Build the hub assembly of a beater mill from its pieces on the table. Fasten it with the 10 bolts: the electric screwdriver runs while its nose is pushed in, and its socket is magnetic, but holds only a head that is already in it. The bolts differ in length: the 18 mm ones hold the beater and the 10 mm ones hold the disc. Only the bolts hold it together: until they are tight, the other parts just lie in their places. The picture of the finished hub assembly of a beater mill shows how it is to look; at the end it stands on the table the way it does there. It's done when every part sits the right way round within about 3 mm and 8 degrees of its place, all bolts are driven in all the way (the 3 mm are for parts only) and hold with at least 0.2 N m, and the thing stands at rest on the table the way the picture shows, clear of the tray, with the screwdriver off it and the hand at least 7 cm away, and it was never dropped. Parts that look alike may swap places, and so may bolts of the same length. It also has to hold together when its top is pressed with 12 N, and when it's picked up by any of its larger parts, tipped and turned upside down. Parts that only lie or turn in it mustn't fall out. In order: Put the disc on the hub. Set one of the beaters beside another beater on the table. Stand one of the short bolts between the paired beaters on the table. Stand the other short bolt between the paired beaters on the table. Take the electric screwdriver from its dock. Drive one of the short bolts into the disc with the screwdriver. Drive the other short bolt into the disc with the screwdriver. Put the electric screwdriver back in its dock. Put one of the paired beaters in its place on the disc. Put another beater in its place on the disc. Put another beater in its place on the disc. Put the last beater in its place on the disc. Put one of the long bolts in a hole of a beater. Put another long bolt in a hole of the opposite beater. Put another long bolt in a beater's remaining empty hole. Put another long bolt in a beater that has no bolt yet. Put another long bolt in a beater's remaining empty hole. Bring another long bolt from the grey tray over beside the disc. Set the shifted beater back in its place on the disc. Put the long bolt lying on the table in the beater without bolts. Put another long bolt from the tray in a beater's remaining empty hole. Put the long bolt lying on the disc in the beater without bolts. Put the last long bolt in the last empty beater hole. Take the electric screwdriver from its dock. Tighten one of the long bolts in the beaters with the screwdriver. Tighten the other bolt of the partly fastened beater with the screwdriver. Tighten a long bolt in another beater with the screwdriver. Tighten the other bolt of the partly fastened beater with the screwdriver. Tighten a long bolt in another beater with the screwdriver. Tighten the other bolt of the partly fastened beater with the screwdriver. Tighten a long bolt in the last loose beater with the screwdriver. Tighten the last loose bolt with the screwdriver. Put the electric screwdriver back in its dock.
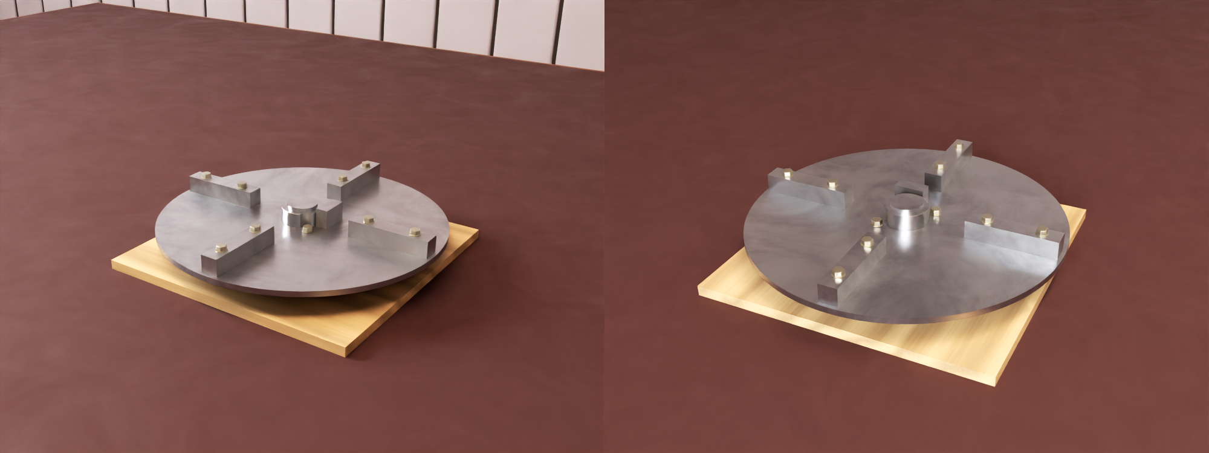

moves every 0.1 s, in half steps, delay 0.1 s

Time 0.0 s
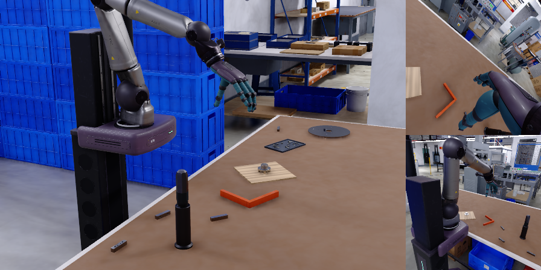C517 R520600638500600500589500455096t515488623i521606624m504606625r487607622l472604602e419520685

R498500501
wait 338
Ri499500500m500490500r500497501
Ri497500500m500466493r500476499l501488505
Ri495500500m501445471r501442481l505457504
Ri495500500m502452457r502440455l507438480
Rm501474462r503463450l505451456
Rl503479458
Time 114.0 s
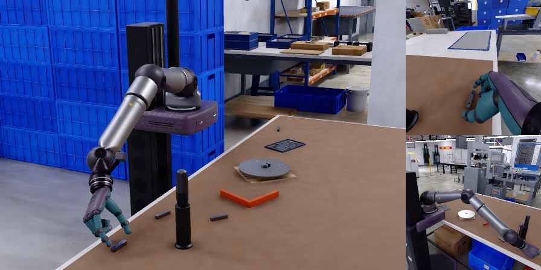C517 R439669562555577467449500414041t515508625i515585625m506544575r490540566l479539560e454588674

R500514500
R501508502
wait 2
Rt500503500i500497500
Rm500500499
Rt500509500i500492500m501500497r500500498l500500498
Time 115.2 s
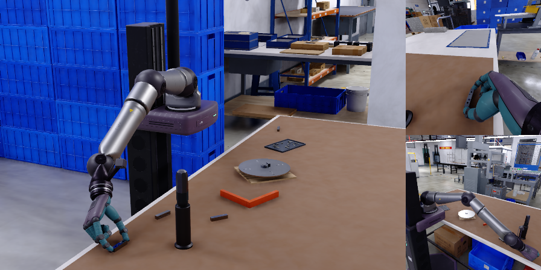C517 R439673561555577467448500415030t516515624i515577625m506544570r490540563l479539557e454591673

Rm500500497r500500497l500500498
Rm500500497l500500498
R500494500m500500497r500501497l500500498
R500488500m500500497l500501498
R501480502
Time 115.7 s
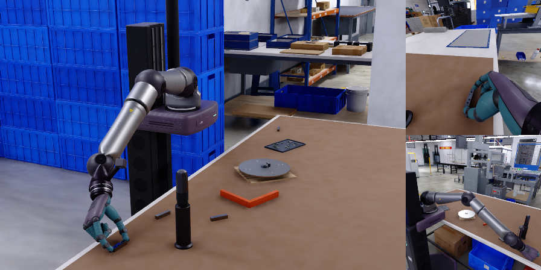C517 R439673561555577467448501415030t515516624i515577625m506544565r490541558l479540553e454591673

R501472502m500501498r499501498e496482505
R501470502l500501499
R499472503t502515498r500501499
R501476502r500502499l499501499
R501484502
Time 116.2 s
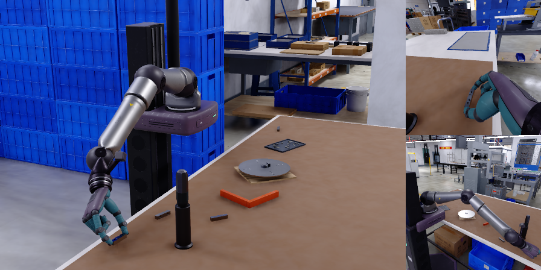C517 R439667561555577467448500415030t515516624i515577625m506545563r490542556l479541551e453587674

hold
hold
hold
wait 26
R502494503498500501500
R503486505
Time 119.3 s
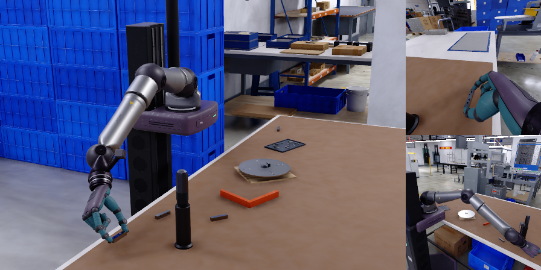C517 R439666561555577467448500415030t516516624i515577625m506545563r490543556l478542551e454586674

R510474508497496502500
R519460514493490507500
R527452518489482512500
R531454522483476518500
R537464524483472521500
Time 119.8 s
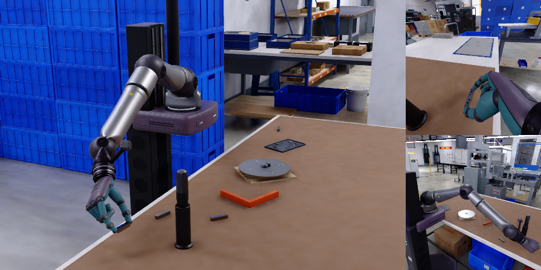C517 R442659563553578467454493411030t516516624i515577625m506545563r490543556l478542551e454579676

R540472524479470523500
R541476523479470523500
R540480521479470523500
R539482522479470523500e478482517
R540484524479468523500
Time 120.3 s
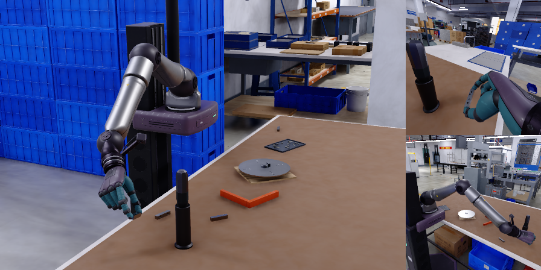C517 R451654568546582466478473406030t516516624i515577625m506545563r490543556l478542551e450570681

R538486525479468523500
R541488526479468523500
R541490526479470523500
R539492527479470523500
R539494527479470523500
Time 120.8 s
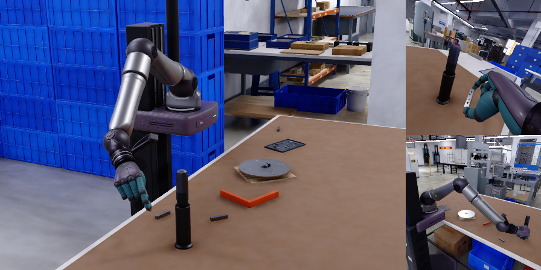C517 R459651573539584463506457410030t516516624i515577625m506545563r490543556l478542551e447567684

R541494526479468523500
R541494526479468523500
R542496527479468523500
R542498527479470523500e498492504
R542498527479470523500
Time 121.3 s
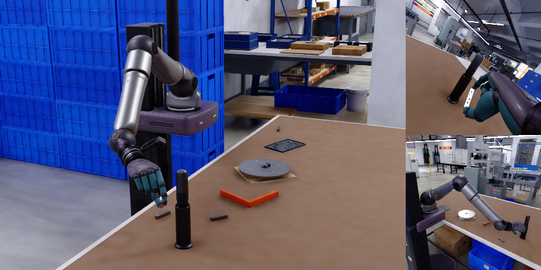C517 R468651578533584458536447423030t516516624i515577625m506545563r490543556l478542551e447564685

R541498526479470523500
R541500526480468525500
R541502526479468523500
R538502525479470523500
R536502526481470522500
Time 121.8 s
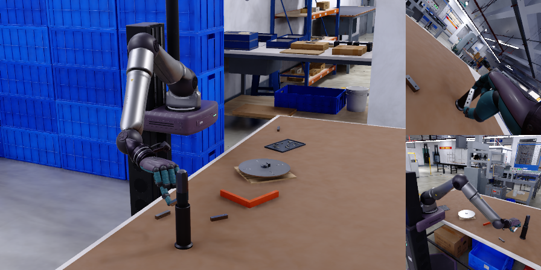C517 R477651583528583452562446443030t516516624i515577625m506545563r490543556l478542551e448563685

R539502527479470523500
R539504527479468523500
R539504527479468523500
R538506525479468523500
R538508525479470523500e509498499
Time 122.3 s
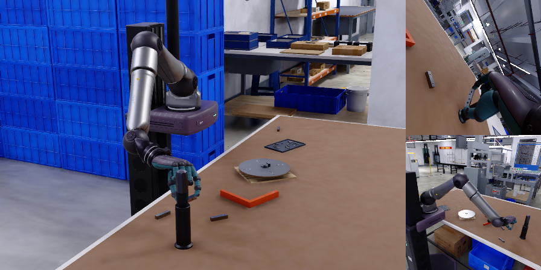C517 R486652589526580445582452469030t516516624i515577625m506545563r490543556l478542551e451562685

R539508527479470523500
R539508527480470525500
R539510527480470525500
R538512525481470522500
R540514524481468522500
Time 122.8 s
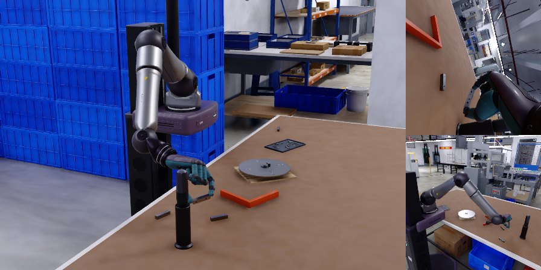C517 R494654594525575439594466496030t516516624i515577625m506545563r490543556l478542551e454560685

R539516522479468523500
R539518522479470523500t500514498
R535520525481470522500
R533522524481470522500
R533526524481472522500
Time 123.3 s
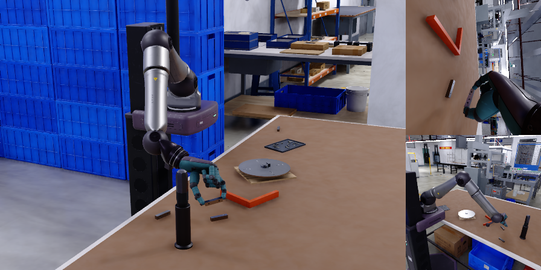C517 R503658598527570434596484523030t516516624i515577625m506545563r490543556l478542551e459560683

R530530521483474521500e514508493
R525532517487480516500
R519532511490486511500
R513530508
R510528508
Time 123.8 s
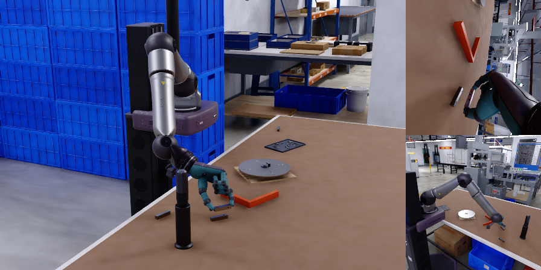C517 R509665602530566431592500539030t516516624i515577625m506545563r490543556l478542551e462562682

R504520507
R503512505
hold
hold
R499498503
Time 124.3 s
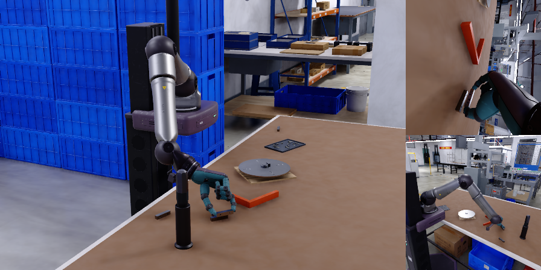C517 R510669602530566431592500540030t516516624i515577625m506545563r490543556l478542551e463565680

hold
hold
R498498501498500501500
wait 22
Rt501515498
hold
hold
hold
hold
hold
hold
hold
hold
hold
hold
hold
hold
hold
hold
hold
hold
R497502499
R495504496499500498500
R492508491
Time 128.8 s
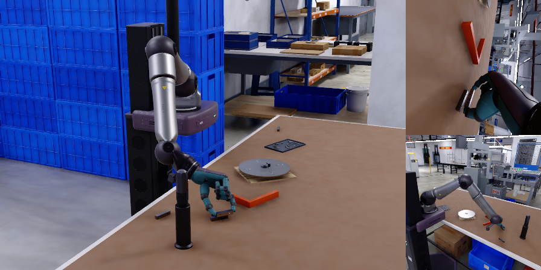C517 R510669602529566431592501540030t516516624i515577625m506545563r490543556l478542551e463565680

R490508488
R491510489497500499500
R493512493
R495508496
R497506499
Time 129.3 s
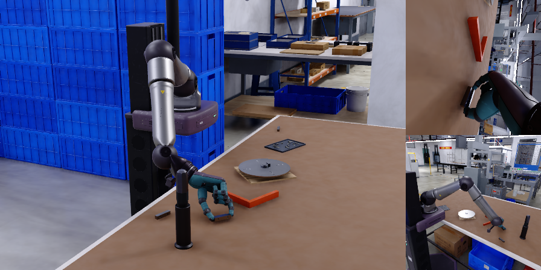C517 R508672600530565430592500540030t515516624i515577625m506545563r490543556l478542551e462568679

R498504501
R499504503
hold
hold
hold
hold
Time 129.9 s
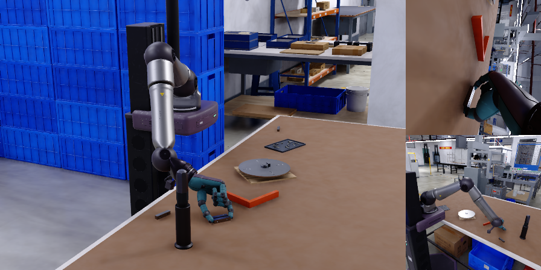C517 R508673599530565430592500540030t515516624i515577625m506545563r490543556l478542551e462569678

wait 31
R499498503
R501496504
hold
R502498503
hold
hold
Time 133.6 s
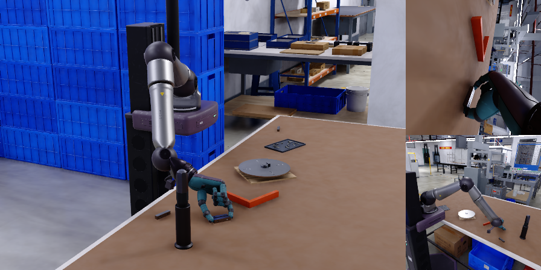C517 R508673600530565430592500540030t515516624i515577625m506545563r490543556l478542551e462569678

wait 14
Rt502515498
hold
hold
hold
hold
hold
hold
hold
hold
hold
hold
hold
hold
R499500503t501511499i501489499
Rt500504500i500496500
Rt500499500i500501500
Rt500498500i500502500
hold
hold
Rt501497500i500503500
hold
Rt501496500
hold
Rt501495500i500502500m500499502r500499502l500499501
Rm500499506r500498504l500499503
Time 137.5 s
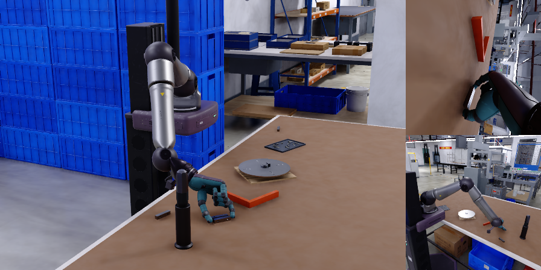C517 R508673600530565430592501540038t515510625i515582625m506545563r490543556l478542551e462569678

R498496501m500498507r500496505l501498506
R499492503m500499507r500498506l501500504
R496484505t500500499m500500505r500500504l501500502
R490476511t499502500m500501504r500501503l500500502
R480468518r500500502
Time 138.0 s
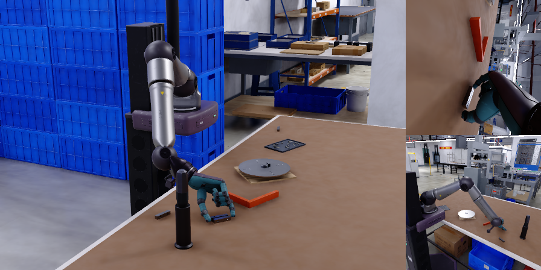C517 R508672600530565430592500540041t516507624i515584625m506543572r490540563l479540556e462568679

R473468525r500500502
R469474530t500501500r500500502l500500502
R475480524e479480516
R482486517
R490492511l501499501
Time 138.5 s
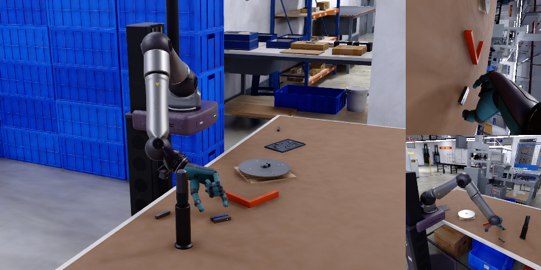C517 R502666605530565430592500540039t515509624i515584625m506544574r490540566l478540559e459562682

hold
R499498503
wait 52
R503496508
R505488516502500499500
R516478535504502499500t500504500i500496500
